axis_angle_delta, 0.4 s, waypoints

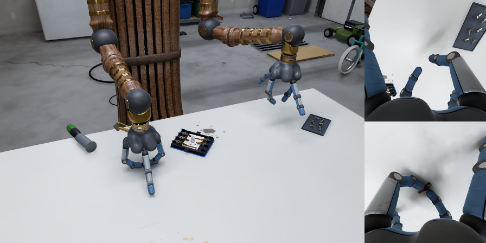R 559 -199 0, 0 0 -100, 8 100 0, 15, tips 0 -17 162, 146 0 157, 0 17 162, -145 0 159. L 490 433 129, 0 0 -100, 0 100 0, 33, tips 0 26 179, 146 0 157, 0 -26 179, -144 0 159. Base. Camera 1364 -362 745, -77 30 -56, 36 93 1

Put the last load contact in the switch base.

right position: 0.0 0.1 -0.2; rotation: 0.43 0.90 -0.03 0.1; gripper: 0.9; thumb: 0.0 0.2 -0.1; index: -1.1 0.0 0.9; middle: 0.0 -0.3 -0.2; ring: 0.9 0.0 0.8
left position: 0.0 0.0 0.0; gripper: 3.3; thumb: 0.0 0.0 0.0; index: 0.0 0.0 0.0; middle: 0.0 0.0 0.0; ring: -0.2 0.0 -0.2
base: 0.0 0.0 0.0
